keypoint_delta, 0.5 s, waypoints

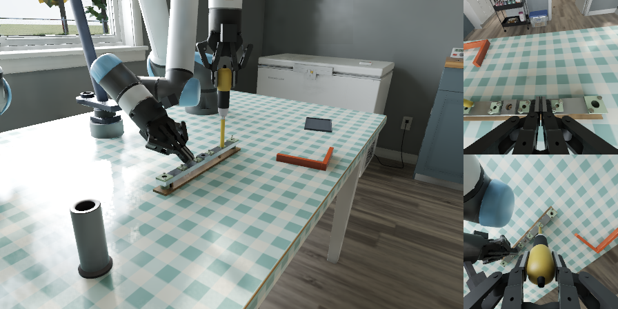R -14 122 776, 1 100 -1, 98 0 21, 36. L -103 287 675, 70 63 -34, -52 12 -85, 2. Camera 342, 1 39 92, 100 -3 0

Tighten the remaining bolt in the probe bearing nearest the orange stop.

R499495500512500502490500497 L501504499498503498503501506
